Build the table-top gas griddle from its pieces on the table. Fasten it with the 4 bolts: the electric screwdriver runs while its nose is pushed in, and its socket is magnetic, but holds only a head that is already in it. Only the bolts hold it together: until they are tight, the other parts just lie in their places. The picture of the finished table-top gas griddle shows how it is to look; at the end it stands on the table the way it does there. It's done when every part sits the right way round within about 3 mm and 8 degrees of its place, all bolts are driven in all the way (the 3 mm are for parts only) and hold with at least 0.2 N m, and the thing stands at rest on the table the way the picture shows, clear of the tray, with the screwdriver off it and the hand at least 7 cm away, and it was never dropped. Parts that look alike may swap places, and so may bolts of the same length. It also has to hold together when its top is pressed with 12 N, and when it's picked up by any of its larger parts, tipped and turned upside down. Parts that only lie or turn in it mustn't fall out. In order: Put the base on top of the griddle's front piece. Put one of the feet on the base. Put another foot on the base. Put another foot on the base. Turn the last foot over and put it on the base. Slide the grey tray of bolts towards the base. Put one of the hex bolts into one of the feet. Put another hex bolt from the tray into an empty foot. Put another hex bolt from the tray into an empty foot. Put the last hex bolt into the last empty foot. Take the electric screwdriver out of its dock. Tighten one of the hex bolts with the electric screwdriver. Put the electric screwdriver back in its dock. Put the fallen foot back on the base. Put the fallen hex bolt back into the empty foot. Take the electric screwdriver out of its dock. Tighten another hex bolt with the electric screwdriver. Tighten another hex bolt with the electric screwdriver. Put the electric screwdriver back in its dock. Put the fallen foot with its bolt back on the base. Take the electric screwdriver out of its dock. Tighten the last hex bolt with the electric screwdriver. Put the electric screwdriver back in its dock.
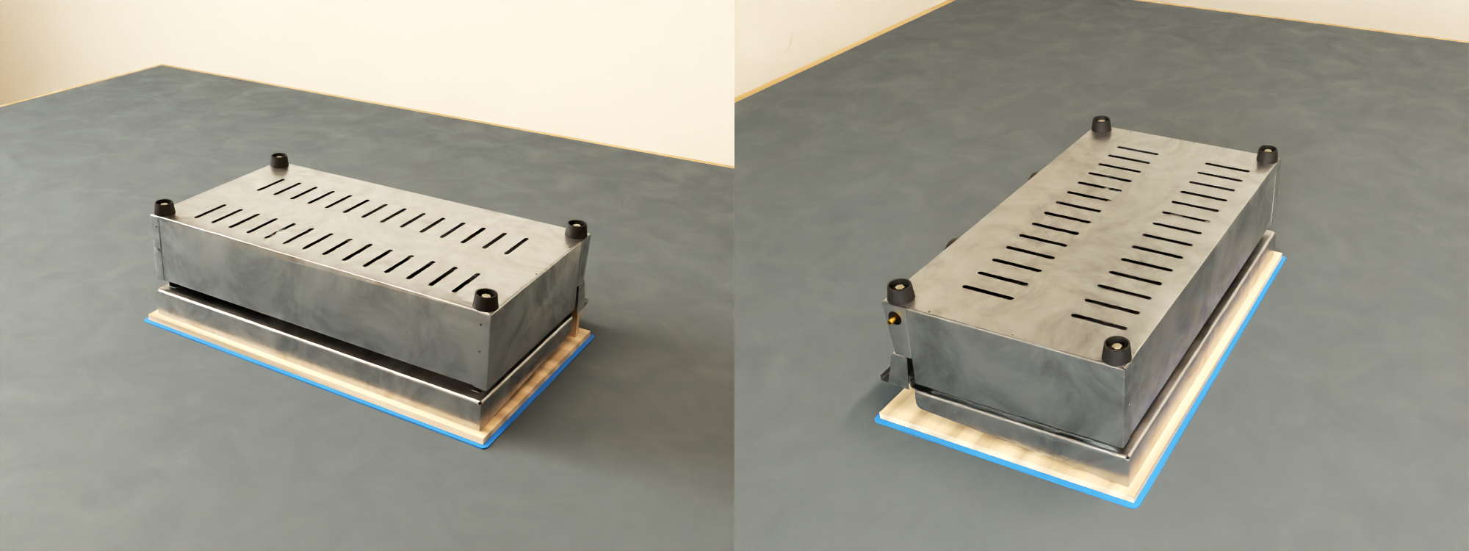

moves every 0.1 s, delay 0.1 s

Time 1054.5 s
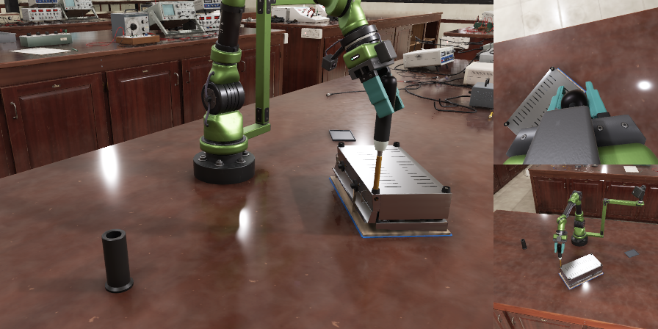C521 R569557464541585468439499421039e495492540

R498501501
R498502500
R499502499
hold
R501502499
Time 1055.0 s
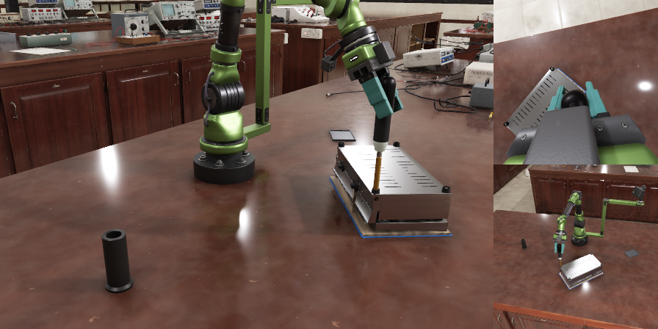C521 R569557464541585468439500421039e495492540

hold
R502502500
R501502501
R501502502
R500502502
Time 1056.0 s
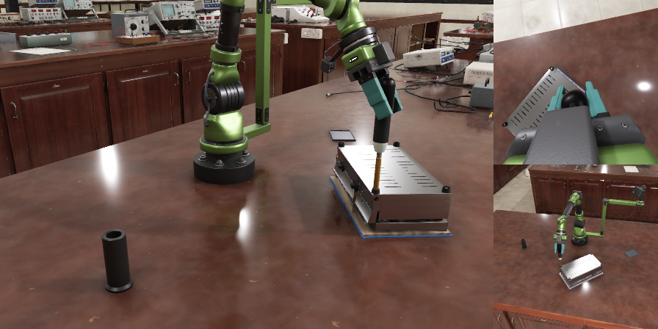C521 R569558464541585467439499421039e495492540

hold
R501504501
hold
R501504501
hold
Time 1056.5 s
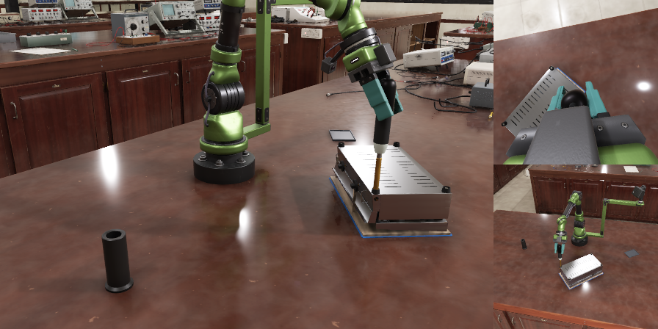C521 R569558464541585468439499420039e495492540

hold
hold
hold
hold
hold
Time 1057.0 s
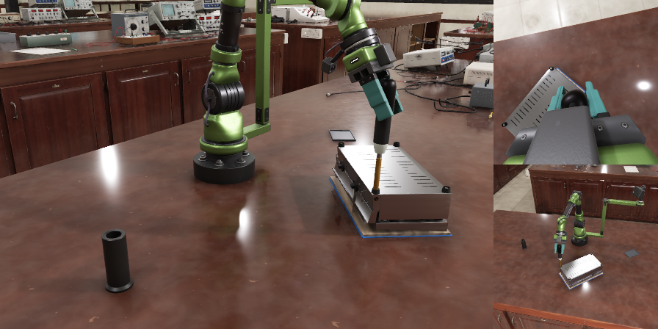C521 R569558464540585467439499421039e495492540

hold
hold
hold
hold
hold
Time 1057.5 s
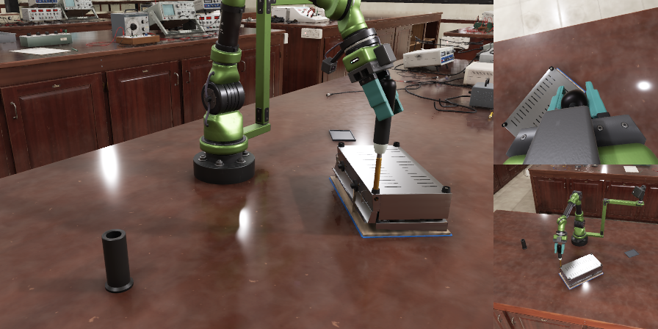C521 R569558464541585467439499421039e495492540

hold
hold
hold
hold
hold
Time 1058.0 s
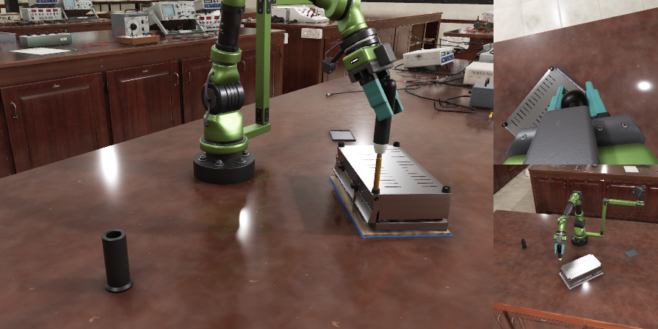C521 R569558464541585467439499421039e495492540

hold
R500504501
hold
hold
hold
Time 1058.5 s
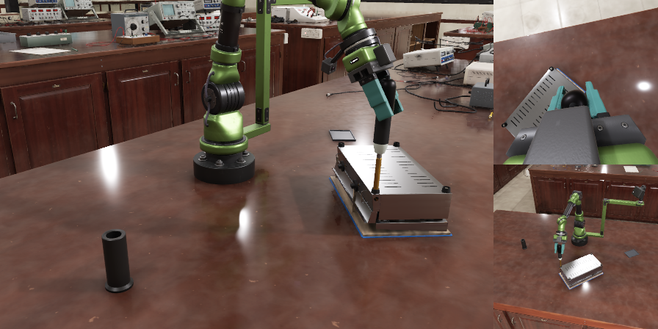C521 R569558464541585467439499421039e495492540

hold
hold
hold
hold
hold
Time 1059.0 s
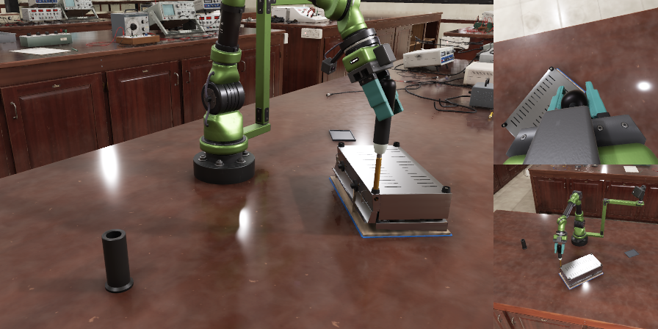C521 R569558464541585467439499421039e495492540

hold
hold
hold
hold
hold
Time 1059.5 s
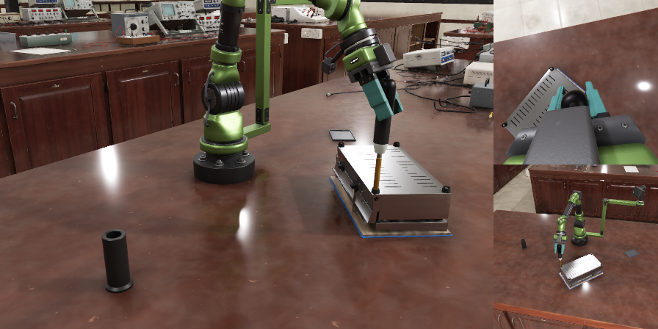C521 R569558464541585467439499421039e495492540

hold
hold
hold
hold
hold
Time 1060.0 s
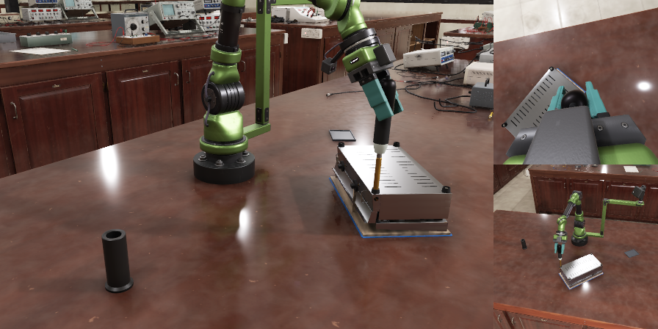C521 R569558464541585467439499421039e495492540

hold
hold
hold
hold
hold
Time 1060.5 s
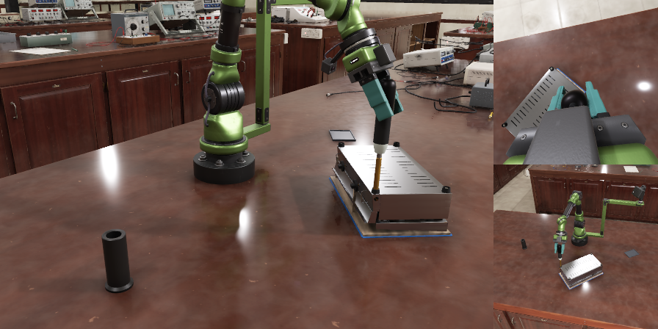C521 R569558464541585467439499421039e495492540

R500503501
R500500501
R500496501
R500490503
R500481507501501500500
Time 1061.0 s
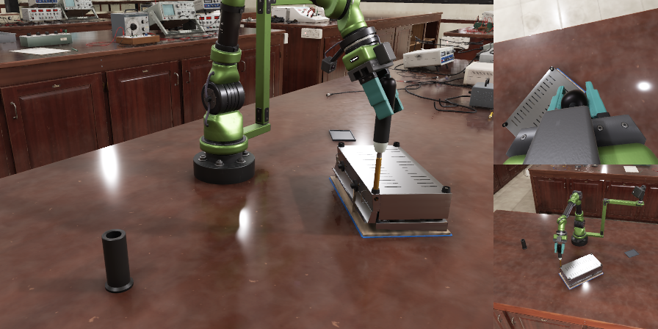C521 R569557464541585467439499421039e495492540

R500479519501504500500
R500485532500507500500
R500492543500509500500
R499495549500510500500
R499496552500510500500
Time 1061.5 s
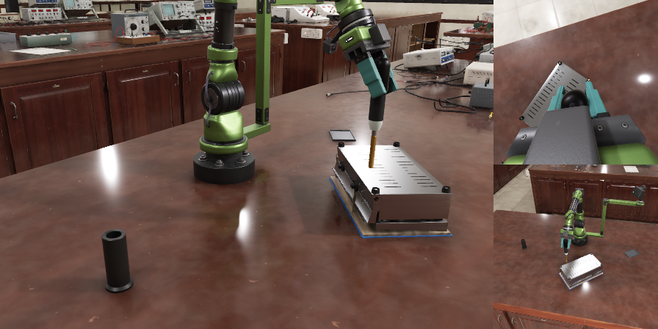C521 R569550482536585463429499429039e486490551

R498497553500511500500
R498497553501511500500
R498497552501511500500
R498497552500511500500
R499497553500511500500
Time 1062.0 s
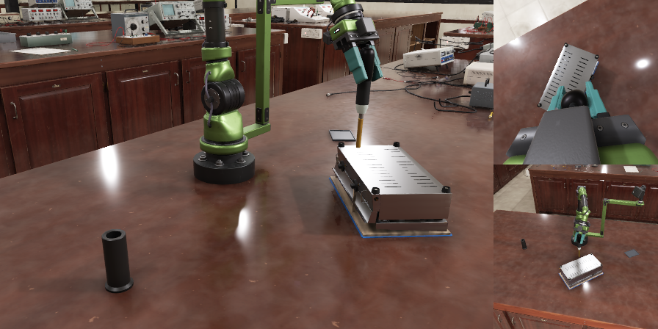C521 R567549510528585456417499445039e478491560

R499498553501511500500
R499498552501510500500
R499500546500509500500
R499504536500507500500
R500507523501505500500
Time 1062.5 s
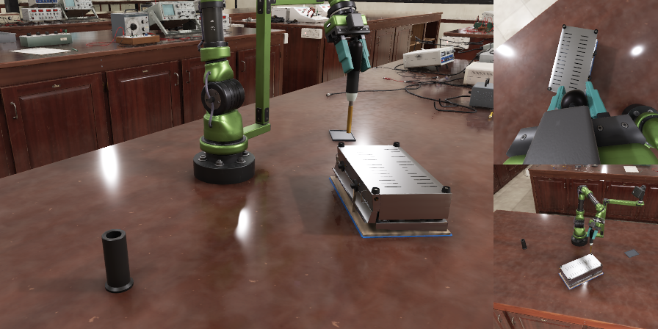C521 R566549535520585452408499460039e477491562

R500507511
R500504503
hold
R500500500
hold
hold
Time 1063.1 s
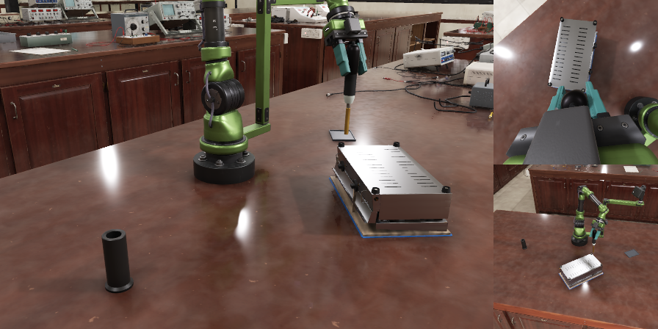C521 R566551538519586452408499462039e478491561

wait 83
R499499499
R498500498
R496501498
R496502498499500501500
R496502497
R496503497
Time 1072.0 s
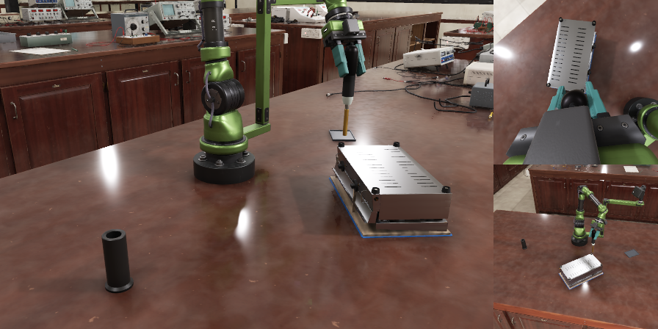C521 R565552537519585451408498461039e477491562

R496503498
R497503499
R498504499
R499504499
R500504500
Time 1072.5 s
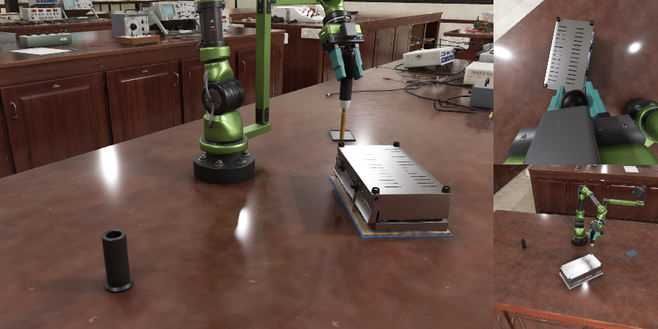C521 R563554536519585451408498462039e476492562

R500503501
R500502501
R500502500
R500502500
R499502500
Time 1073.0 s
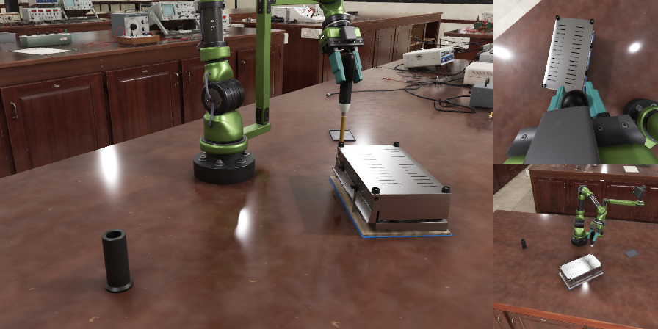C521 R563556536519585451408498462039e477492562

R499502501
R500501501
R499502501
hold
R498503499
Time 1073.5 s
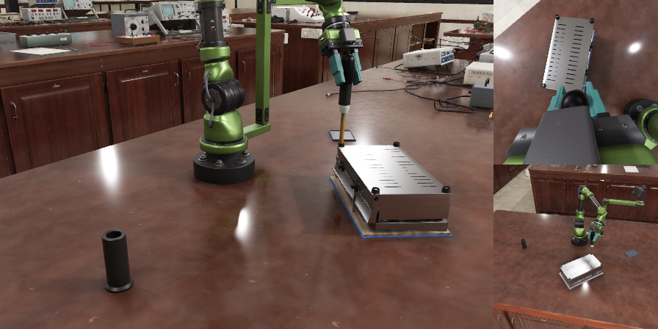C521 R563557536519585451408499462039e476492562

hold
R500502498
R502502499
hold
R502503501
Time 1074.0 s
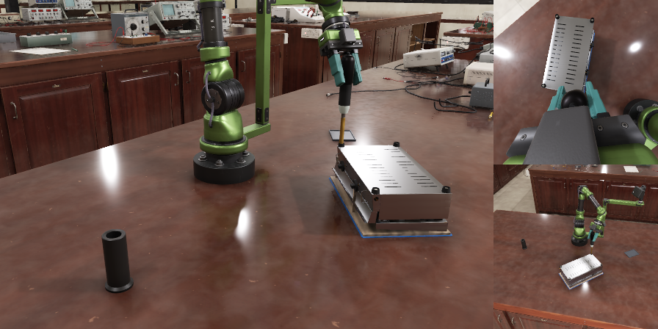C521 R564557536519585451408498462039e477491562

R501503501
R500502502
R498502502
R498502501501500499500
R498502500
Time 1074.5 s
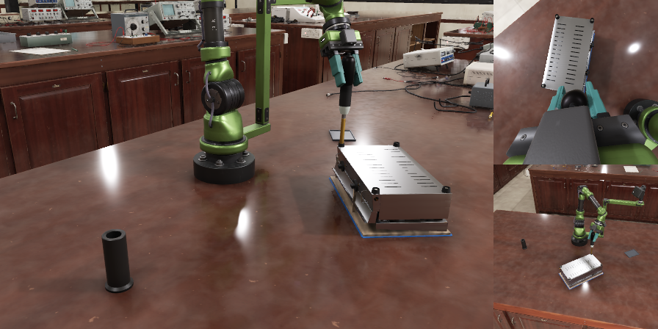C521 R563557536519585450408498462039e477492562

R499503499
hold
R500503500
R500504500
hold
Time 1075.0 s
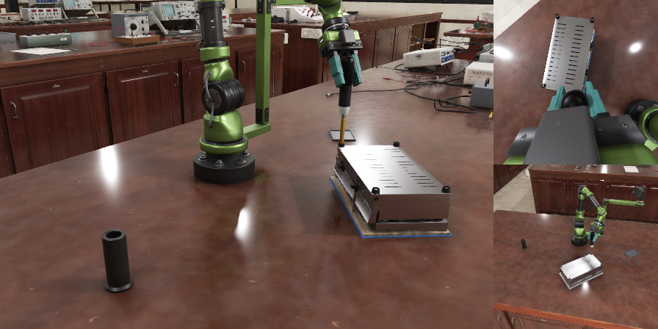C521 R563558536519585451408499462039e477492562

R500504500
hold
hold
hold
hold
